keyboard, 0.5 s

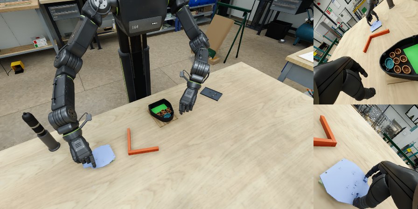R -270 588 292, 1 100 -1, 59 -2 -81, 37, tips 13 6 105, 13 73 106, 5 38 53, -9 36 47, -18 35 43. L 123 538 515, 0 100 0, 52 0 85, 18, tips 13 -18 104, 12 -61 105, 5 -37 62, -8 -34 56, -18 -33 50. Base. Camera 617, -1 70 72, 100 1 0

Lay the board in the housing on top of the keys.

R> d5 r17 w5 k6 q9 j7 x15 L> x1
